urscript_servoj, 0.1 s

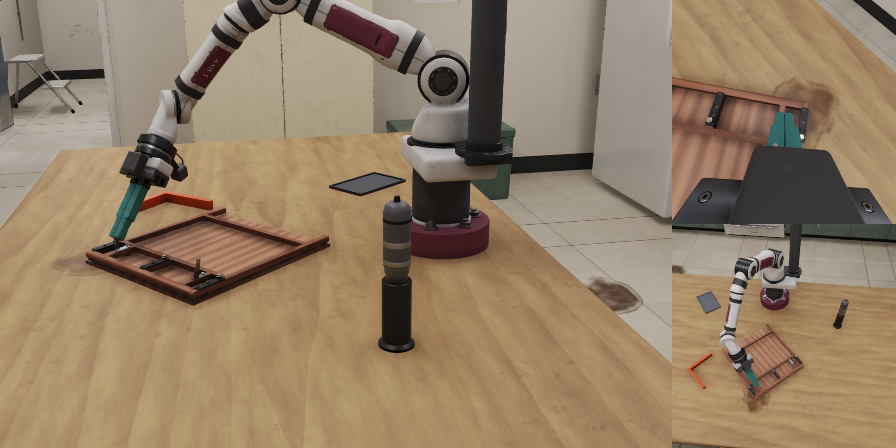R joints 17 56 83 51 47 -127, 554 -24 810, 43 47 -77, 74 -68 0, 0. Camera 360 1285 1254, -13 -94 -33, -99 14 -2
servoj([0.2968, 0.9833, 1.4513, 0.8917, 0.8173, -2.2154])
rq_move(255)

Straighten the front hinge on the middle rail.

servoj([0.3009, 0.9849, 1.4523, 0.8952, 0.8269, -2.2235])
rq_move(220)
